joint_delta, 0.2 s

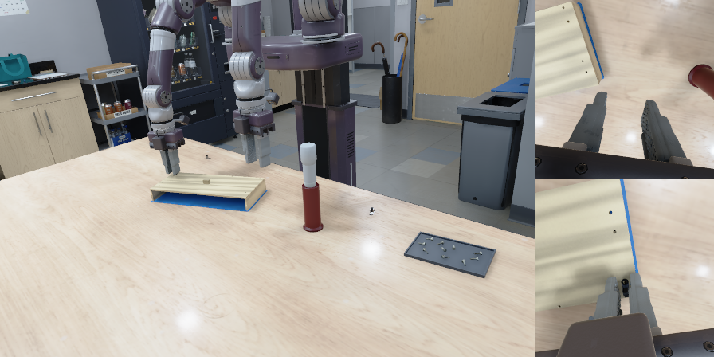R joints -15 59 37 61 0 23 -11, 476 -80 62, -1 0 -100, 42 -91 0, 14. L joints 13 60 -3 113 1 10 -14, 425 275 149, 0 0 -100, -2 100 0, 40. Torso joints 830. Base. Camera 1014 999 487, -60 -70 -39, -73 68 -10

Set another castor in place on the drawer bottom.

R501472503519500507500500 L529495514520516478509500 B500500500
